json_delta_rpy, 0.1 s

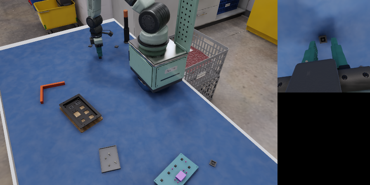R 176 -390 801, 0 0 -100, -21 -98 0, 32. Camera 574 795 1602, -37 -62 -69, -86 51 0

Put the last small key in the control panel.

{"arm": {"position": {"x": 0.2, "y": 0.4, "z": -1.0}}}
